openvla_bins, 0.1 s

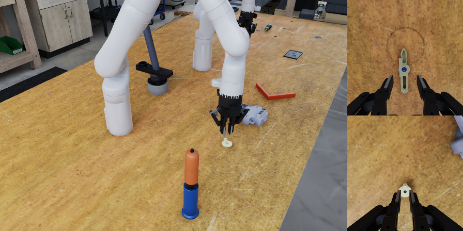R 186 43 1046, 0 83 55, 98 -12 17, 18. L 424 -483 1801, 1 83 56, 70 39 -60, 50. Camera 692, -1 -83 -56

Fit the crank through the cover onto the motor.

128 133 131 128 128 128 54 128 128 128 128 128 128 150
